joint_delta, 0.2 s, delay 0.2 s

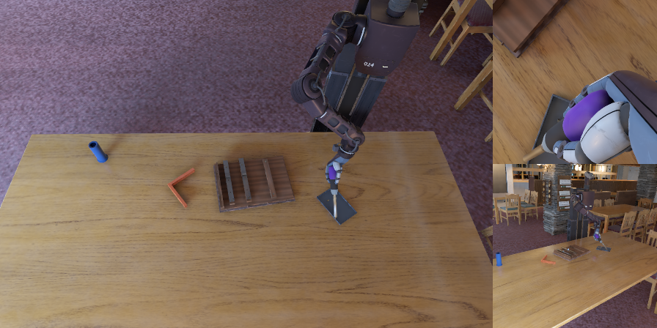R joints 82 22 -123 101 48 -66 -107, 513 -74 105, 82 15 -55, -44 -44 -78, 23, tips 13 20 104, 19 55 104, 6 56 104, -9 36 47, -18 35 42. Torso joints 730. Base. Camera 1162 -314 1180, -52 -9 -85, -21 98 2

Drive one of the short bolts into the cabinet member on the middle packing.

R506550563487619563486485t502515496i499492497m499493498r500499500l500500500 B500500500
